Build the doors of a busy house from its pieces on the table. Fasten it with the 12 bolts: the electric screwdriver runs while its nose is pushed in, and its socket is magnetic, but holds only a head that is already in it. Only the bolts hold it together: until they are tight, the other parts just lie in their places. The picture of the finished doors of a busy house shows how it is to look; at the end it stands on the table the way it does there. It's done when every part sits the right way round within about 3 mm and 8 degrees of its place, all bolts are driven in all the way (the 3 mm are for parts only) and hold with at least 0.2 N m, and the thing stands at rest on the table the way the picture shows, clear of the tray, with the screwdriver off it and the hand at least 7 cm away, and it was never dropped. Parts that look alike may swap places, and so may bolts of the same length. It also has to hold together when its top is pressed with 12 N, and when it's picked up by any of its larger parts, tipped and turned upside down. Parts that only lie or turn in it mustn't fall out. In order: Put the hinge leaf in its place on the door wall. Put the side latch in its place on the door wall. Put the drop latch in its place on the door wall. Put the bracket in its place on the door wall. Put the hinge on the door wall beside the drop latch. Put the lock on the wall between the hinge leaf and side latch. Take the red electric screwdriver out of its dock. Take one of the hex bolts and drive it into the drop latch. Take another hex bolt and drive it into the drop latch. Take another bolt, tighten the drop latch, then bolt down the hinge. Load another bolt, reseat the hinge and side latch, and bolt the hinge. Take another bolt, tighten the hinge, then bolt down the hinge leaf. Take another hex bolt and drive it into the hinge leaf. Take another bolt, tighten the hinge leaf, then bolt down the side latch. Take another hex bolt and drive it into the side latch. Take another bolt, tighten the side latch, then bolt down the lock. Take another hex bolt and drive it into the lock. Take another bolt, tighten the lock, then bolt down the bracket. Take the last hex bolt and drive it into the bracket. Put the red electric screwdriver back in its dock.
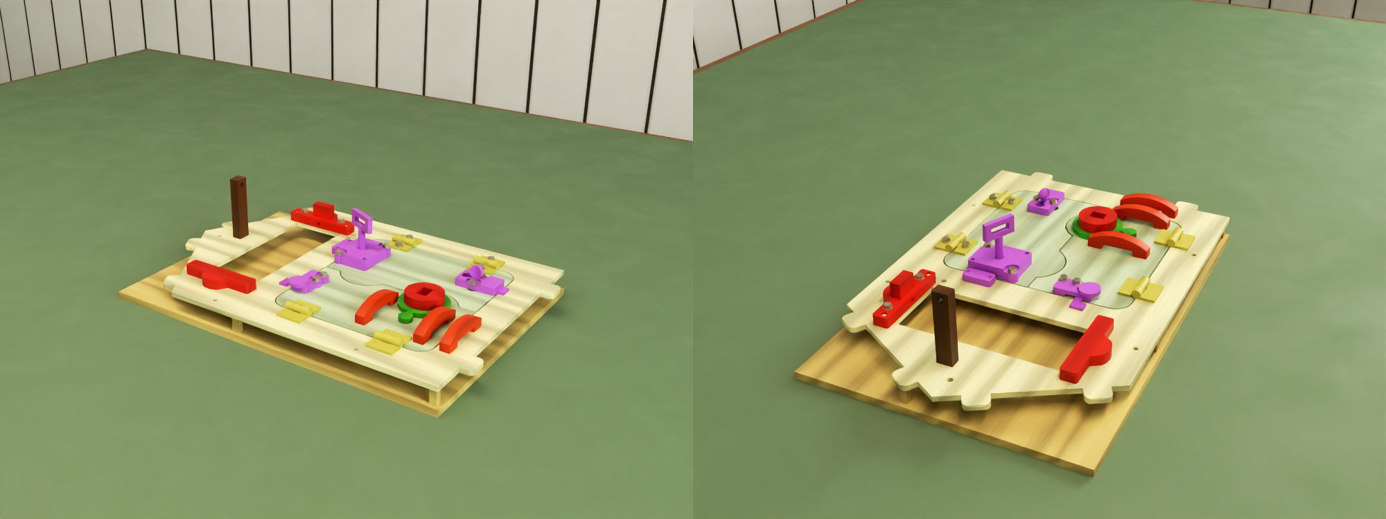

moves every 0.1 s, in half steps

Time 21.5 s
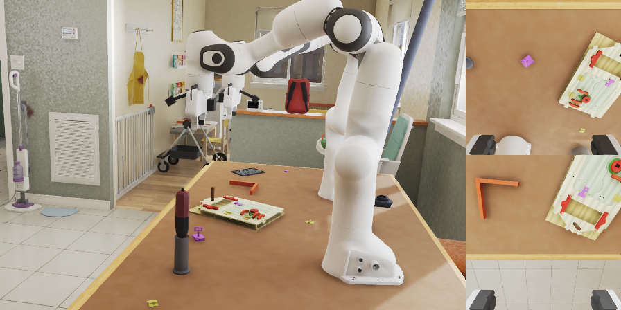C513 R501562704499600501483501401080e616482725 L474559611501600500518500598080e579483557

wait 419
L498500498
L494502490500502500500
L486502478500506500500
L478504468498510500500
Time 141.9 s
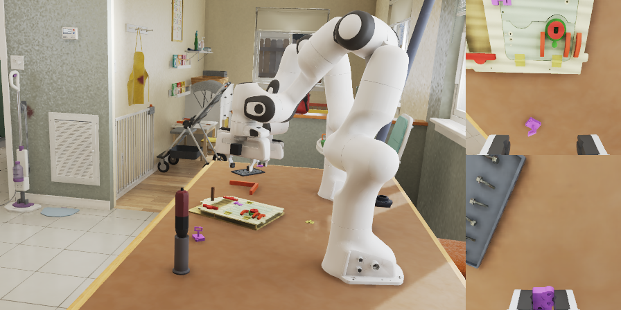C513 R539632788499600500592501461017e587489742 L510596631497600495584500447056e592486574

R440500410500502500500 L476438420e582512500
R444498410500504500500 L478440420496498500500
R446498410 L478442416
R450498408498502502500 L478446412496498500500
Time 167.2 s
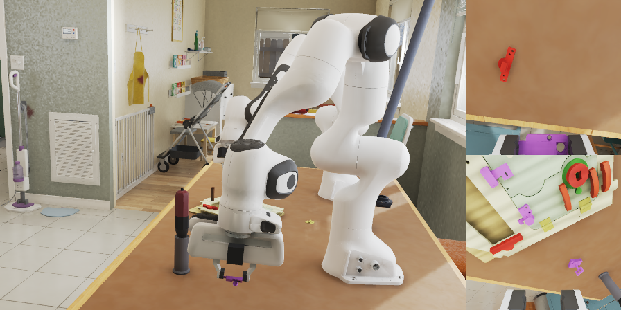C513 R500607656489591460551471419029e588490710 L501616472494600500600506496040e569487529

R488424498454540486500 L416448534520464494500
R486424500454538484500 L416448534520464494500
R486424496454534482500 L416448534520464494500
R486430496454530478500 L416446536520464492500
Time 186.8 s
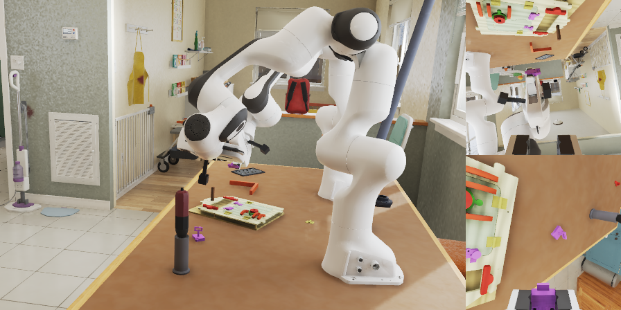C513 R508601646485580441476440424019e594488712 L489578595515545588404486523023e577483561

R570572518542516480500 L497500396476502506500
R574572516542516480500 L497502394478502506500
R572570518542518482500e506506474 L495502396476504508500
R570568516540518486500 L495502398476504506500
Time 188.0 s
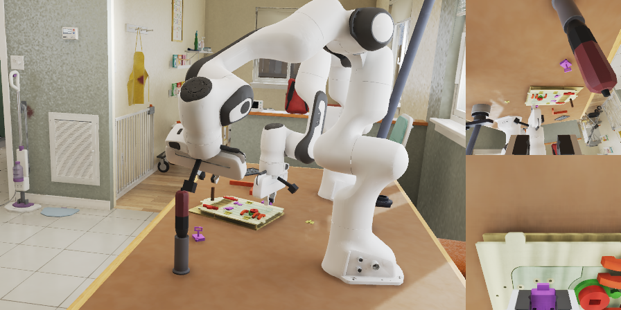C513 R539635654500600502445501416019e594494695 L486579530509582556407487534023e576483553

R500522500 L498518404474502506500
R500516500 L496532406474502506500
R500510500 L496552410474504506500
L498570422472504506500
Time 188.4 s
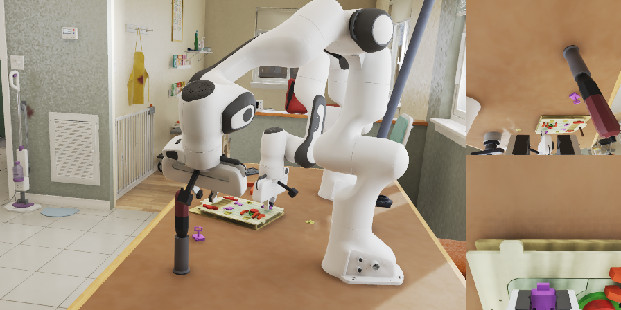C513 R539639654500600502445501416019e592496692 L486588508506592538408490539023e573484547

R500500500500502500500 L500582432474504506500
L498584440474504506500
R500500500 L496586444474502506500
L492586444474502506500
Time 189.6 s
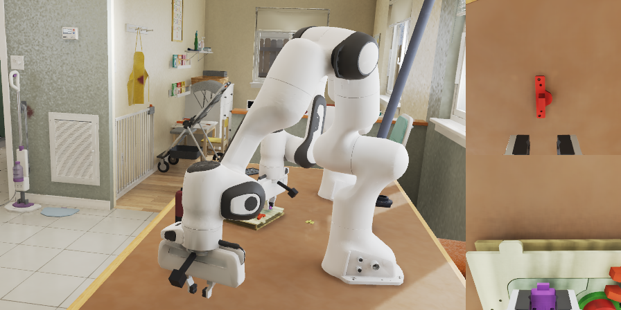C513 R539639654500600502445501417019e592496692 L485631480500600499411500545023e555497518

L500526498
L500518498
L500510500
hold
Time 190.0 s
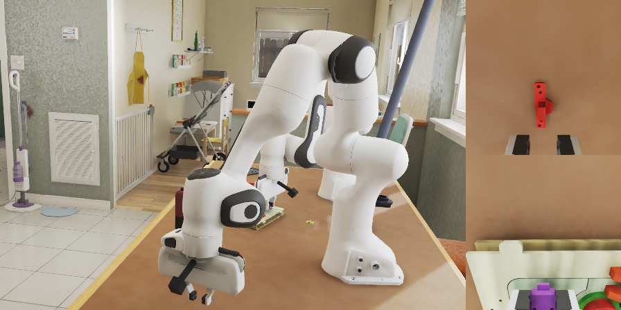C513 R539639654500600502445501417019e592496692 L485635480500600499411500546023e553499516

L500502500
hold
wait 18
R500502500
R500506500
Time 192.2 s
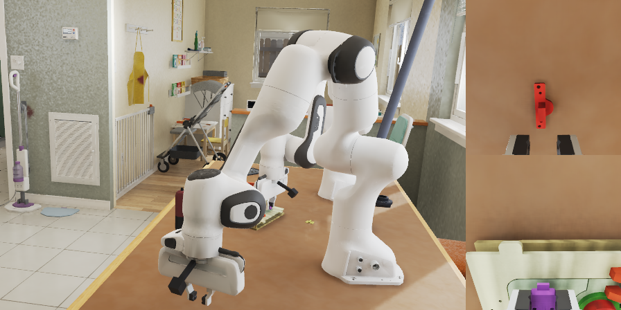C513 R539639654500600502445501417019e592496692 L485636480499600499411500546023e553499515

R500510500
R500510500
R500508500
R500506500
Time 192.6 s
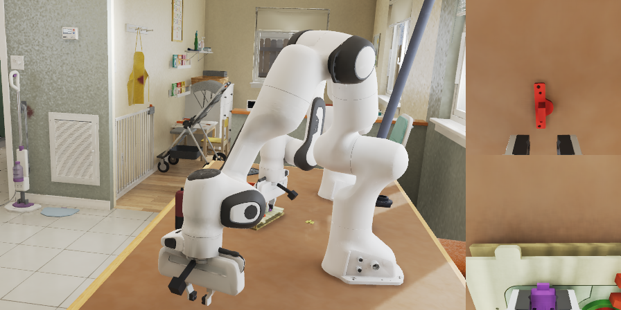C513 R539641654500600502445501417019e591497690 L485636480499600499411500546023e553499516

hold
R500502500
R498502498
hold
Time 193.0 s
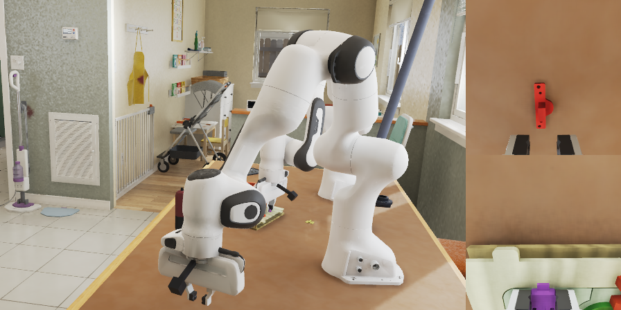C513 R539641654500600502445501417019e590498690 L485636480499600499411500546023e553499516

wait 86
L502502500
L502514502504498498500
L502526502506496496494
L502532500
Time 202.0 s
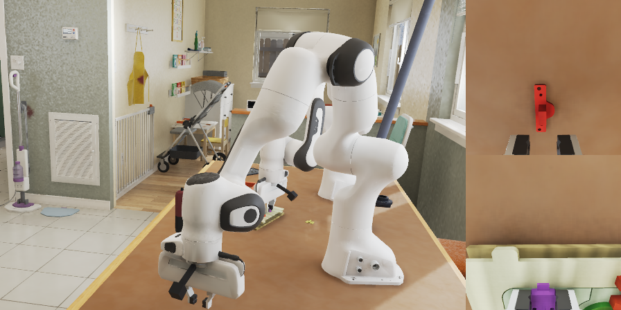C513 R539641654500600502445501417019e590498690 L486639480501600501411500545019e552501514

L500530500502498498500
L500526502
L500518500
L500512500e498508488
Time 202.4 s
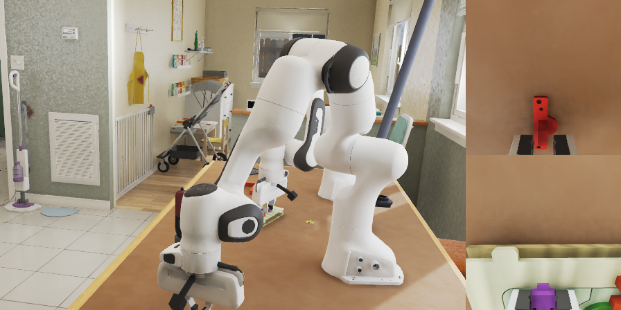C513 R539641654500600502445501417019e590498690 L486644480502600502410501544017e549504511

L500510500
L500506500
L500502500
L502502500
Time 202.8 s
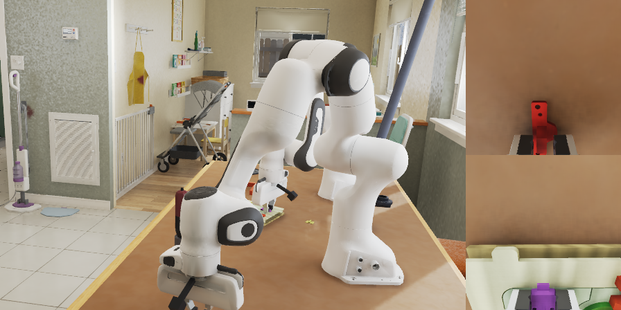C513 R539641654500600502445501417019e590498690 L486645480502600502410501544017e549505510

hold
L500502500
L500502500500500500483
L500502500
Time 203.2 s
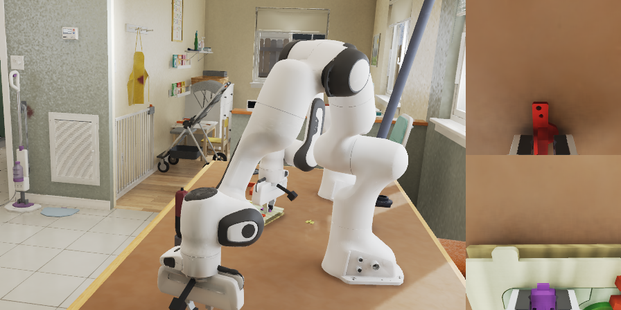C513 R539641654500600502445501417019e590498690 L486646480502600502410501544017e549505510

hold
hold
hold
hold
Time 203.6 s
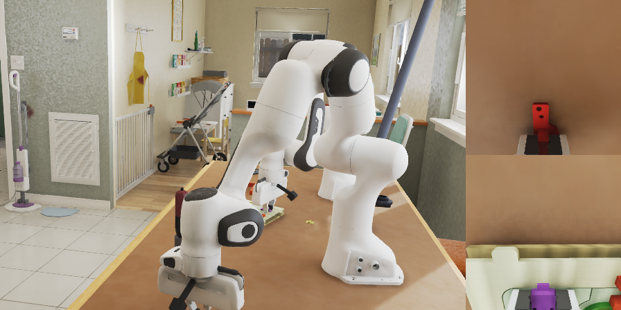C513 R539641654500600502445501417019e590498690 L486646480502600502410501544007e549505510

hold
hold
hold
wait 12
R500500500500500500515
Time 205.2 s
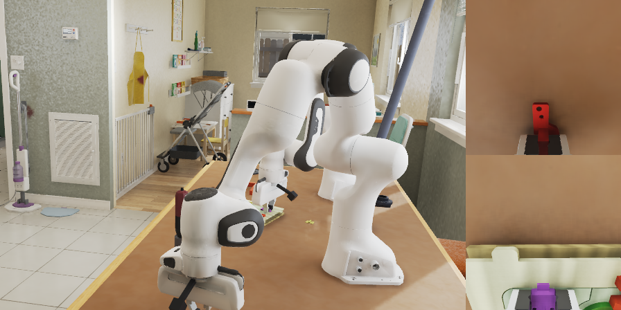C513 R539641654500600502445501417019e590498690 L486646480502600502410501544007e549505510

R500500500500500500508
hold
hold
hold
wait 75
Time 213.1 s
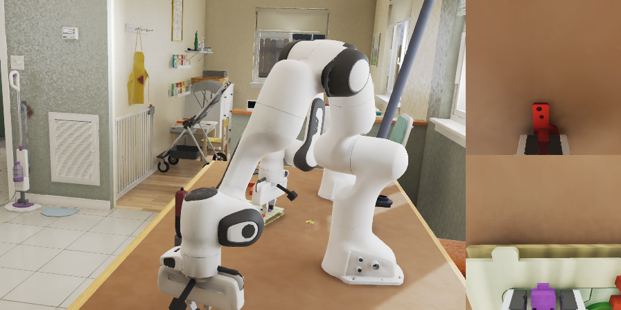C513 R539641654500600502445501417027e590498690 L486646480502600502410501544007e549505510

R500492502 L500490500
R502474502 L500474502
R498456508500498500482 L498452502
R490446520 L494432504
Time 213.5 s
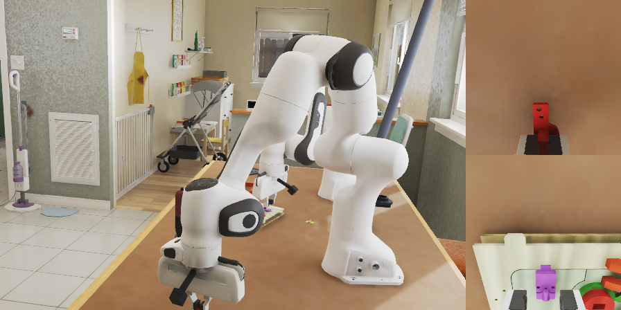C513 R539636655499600501445501416027e593494694 L486641480502600502410501544007e551502512

R482454544500486500500 L484418512500504500500
R476474564500460500500 L472410526500510500500
R472492582500446498500 L464408536502516500500
R468498590500444498500 L460406540502518500500
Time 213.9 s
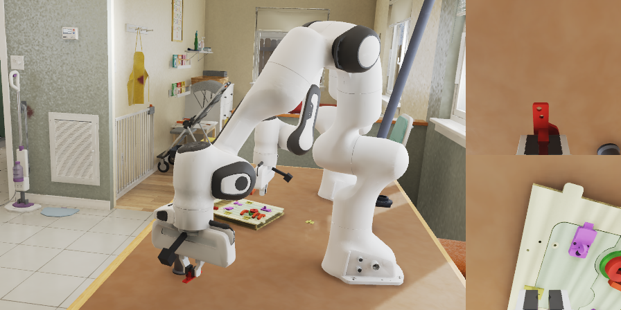C513 R533630670499600501473501404008e594490704 L480620486501600502414500552007e558493523

R468500594500446500500 L458408540500516500500
R466504596500448500500 L454408540500516498500
R464506596500448500500 L456410540502516498500
R466508596502448500500 L458410538502516500500
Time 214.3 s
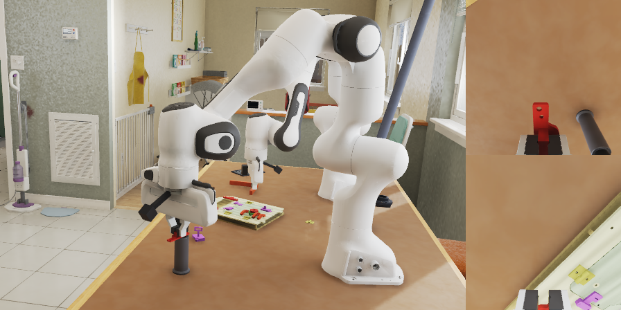C513 R525631691499600500514500401008e590489712 L470600495502600502421500562007e563488534

R470506596502448500500 L458410538500516500500
R476504596502448500500 L458412538500516500500
R484504596500446500500 L456414540500518500500
R490504596500446500500 L454416540502518500500
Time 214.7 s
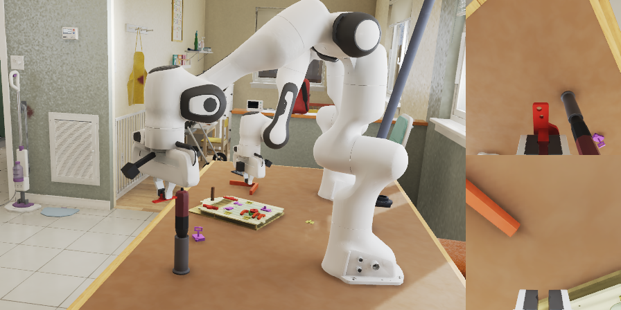C513 R520631711499600500553500415008e587489718 L461581503501600501430500571007e566486541

R493504600500448502500 L456416544502516500500
R495502604502448502500 L460416550500516500500
R499504604502448500500 L468424564500518500500
R501504602500448500500 L478440578500520500500
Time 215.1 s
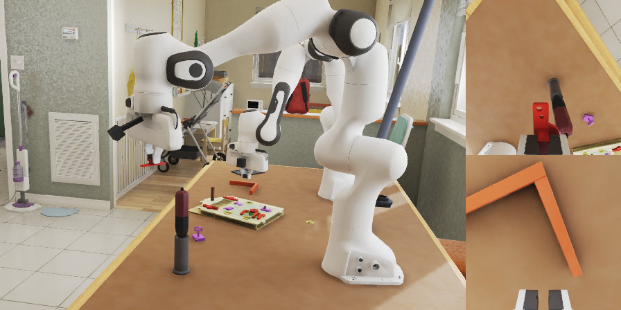C513 R520632733499600499582500443008e585489725 L454564516501600501440500580007e566485545

R501504600500448500500e488504526 L488462590500518500500
R500504598502448500500 L499482600500518500500
R503506600502448500500 L505494608502518500500
R503506608500448500500 L507500608502516500500
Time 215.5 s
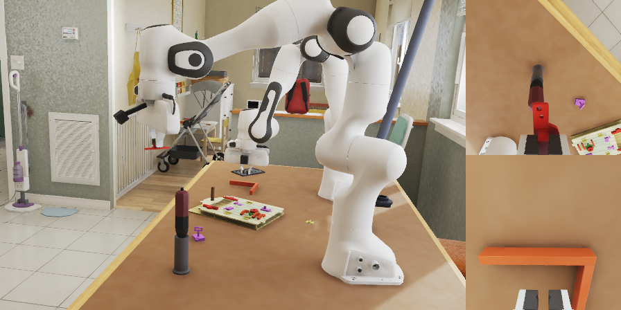C513 R520633755499600499598500480008e583490732 L453560538501600501451500587007e570484552

R505502610500448500500 L505502610500516500500
R511498606502448500500 L507502610500516500500
R513498600502448500500 L509500610500516500500e508500526
R509498602500448500500 L509500608502516500500
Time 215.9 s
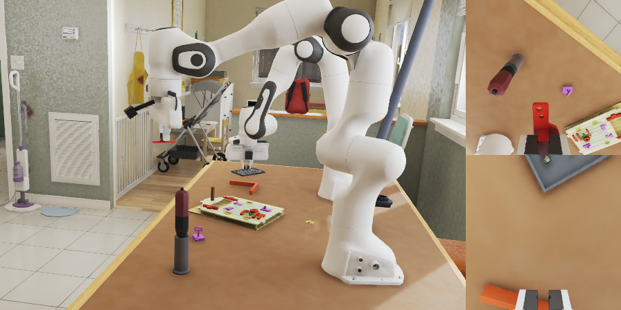C513 R522633778500600499598500521008e581492741 L455560562501600500462500593007e572484557

R506500596500452500500 L509500608502518500500
R506502586500456502500 L511500606500518500500
R506504570500460502500 L513500608500516500500
R506506556500464500500 L513498610502516500500
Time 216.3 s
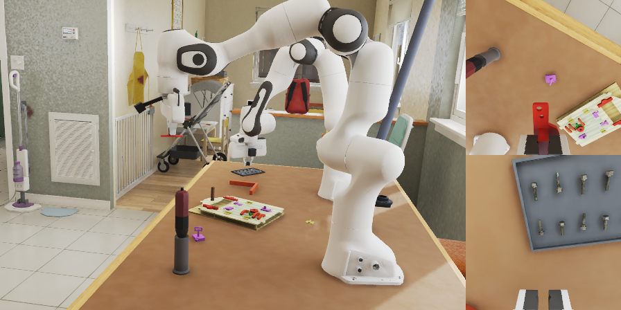C513 R523633795500600498585501552008e580494750 L457560585501600500474500597007e572484560

R504506546502472500500 L513498610502516500500
R504510540502484500500 L511498606500516500500
R502514530500494500500 L509500604500518500500
R502520516e482514510 L509504604502518500500
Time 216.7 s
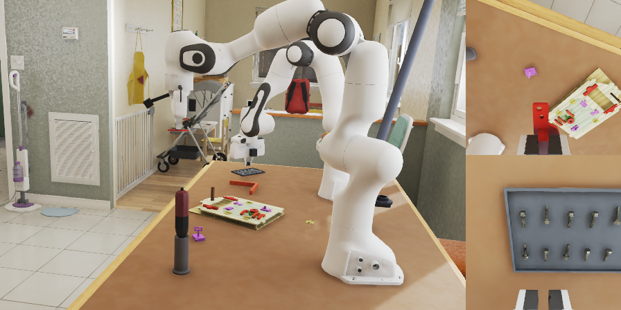C513 R524636803500600498579501562008e579497755 L459560608501600500487500599007e567485559

R502520506 L511504604502516500500
R500518502 L511500604500516500500e446516486
R500510502 L511498602500516500500
R500504500 L511498600502516500500
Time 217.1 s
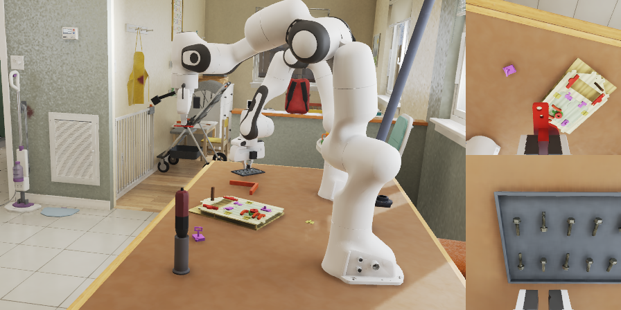C513 R524639803500600499579501561008e576499756 L462560631501600499499501600007e556488557

L511502602502518500500
L511506604502518500500
L517518602500518500500
L528534596500518500500e452534528
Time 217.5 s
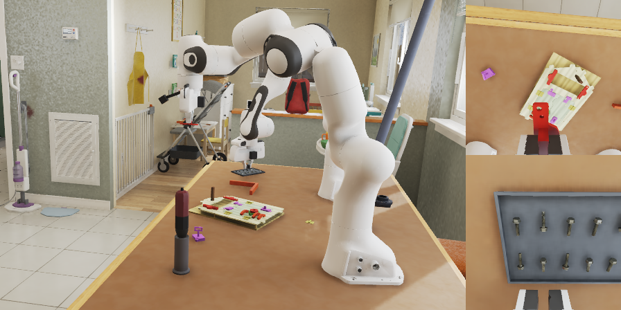C513 R524639803500600499579501561008e576499756 L464561650502600500510500599007e544495561

L538554580500520500500
L544570562502518502500
L548580550502518502500
L548584542502518500500
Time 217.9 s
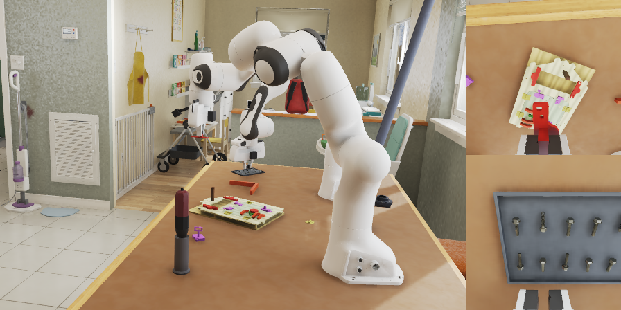C513 R524639803500600499579501561008e576499756 L474578666501600499526500597007e538500567

L548586536500516500500
L550584532500516500500e480520512
L552582530502516502500
L550582530502516500500
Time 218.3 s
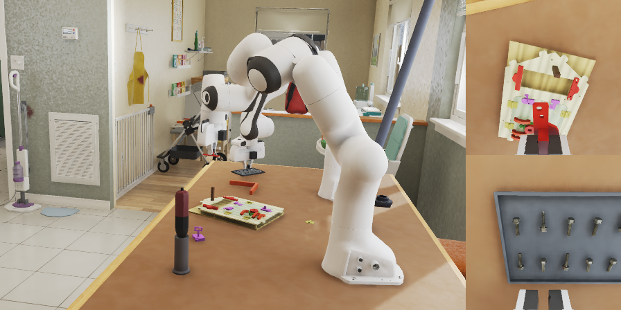C513 R524639803500600499579501561008e576499756 L484594672501600499536500593007e533505570

L552584534500518500500
L552590538500518500500
L552590540502516502500e476540534
L548584534502516502500
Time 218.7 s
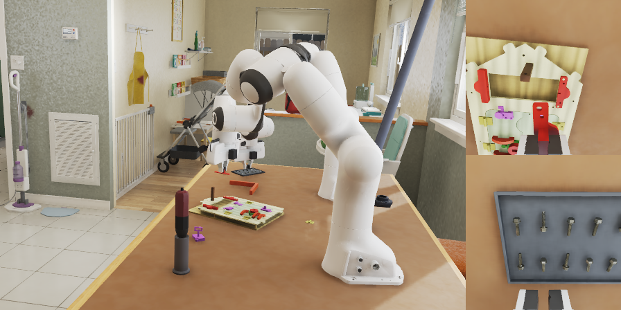C513 R524639803500600499579501561008e576499756 L495613680501600499547500588007e529513577

L540574524500514500500
L532564518500512500500
L522554514502508500500
L516546510
